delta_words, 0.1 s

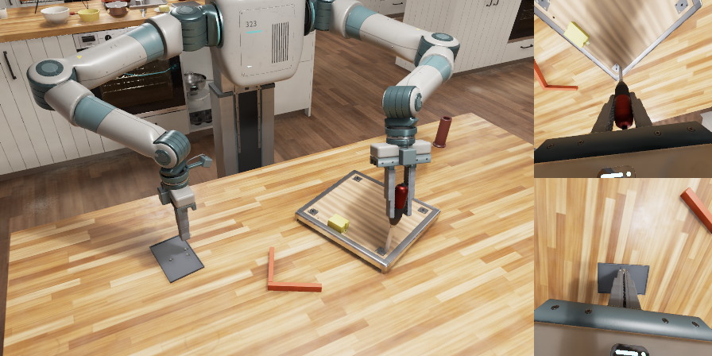R -221 753 794, 0 100 -3, 48 -2 -88, 2. L 314 642 755, 5 93 -36, 99 1 17, 32. Camera 820, 0 58 81, 100 0 0

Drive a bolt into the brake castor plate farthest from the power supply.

R right 72 up 3 away 14 tipaway 2 cw 2 tipright 6 close 1 L down 2 tipaway 0 close 10
